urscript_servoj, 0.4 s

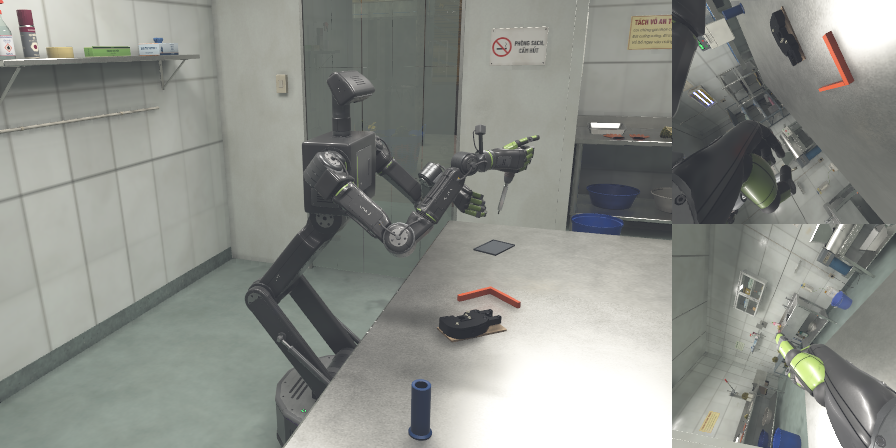R joints 53 13 -28 100 41 -45 108, 599 26 456, 20 96 18, 97 -17 -18, 0, tips 65 95 80, 22 52 78, 5 50 77, -12 48 76, -29 50 75. L joints 44 13 -54 122 2 -82 -46, 515 -4 250, 91 28 -30, -22 95 22, 4, tips 18 -33 106, 18 -61 108, 6 -43 74, -10 -40 66, -21 -39 59. Torso joints 395. Base. Camera 687 -1775 749, -35 89 -30, 93 36 -2
servoj([0.9239, 0.2250, -0.4845, 1.7470, 0.7196, -0.7903, 1.8873]) # right
rq_move(255) # right
set_thumb([0.065, 0.095, 0.080]) # right
set_index([0.022, 0.052, 0.078]) # right
set_middle([0.005, 0.050, 0.077]) # right
set_ring([-0.012, 0.048, 0.076]) # right
set_little([-0.029, 0.050, 0.075]) # right
servoj([0.7712, 0.2235, -0.9352, 2.1213, 0.0314, -1.4239, -0.8020]) # left
rq_move(244) # left
set_thumb([0.018, -0.033, 0.106]) # left
set_index([0.018, -0.061, 0.108]) # left
set_middle([0.006, -0.043, 0.074]) # left
set_ring([-0.010, -0.040, 0.066]) # left
set_little([-0.021, -0.039, 0.059]) # left
set_torso([0.395])
set_base([0.000, 0.000, 0.0000])

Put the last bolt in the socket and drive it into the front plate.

servoj([0.9272, 0.2257, -0.4854, 1.7472, 0.7198, -0.7956, 1.8882]) # right
set_thumb([0.064, 0.096, 0.080]) # right
set_index([0.022, 0.052, 0.077]) # right
set_middle([0.005, 0.050, 0.076]) # right
set_ring([-0.012, 0.049, 0.076]) # right
set_little([-0.029, 0.049, 0.075]) # right
servoj([0.7708, 0.2334, -0.9243, 2.1265, 0.0460, -1.4209, -0.8033]) # left
rq_move(243) # left
set_middle([0.006, -0.044, 0.074]) # left
set_base([0.000, 0.000, 0.0002])
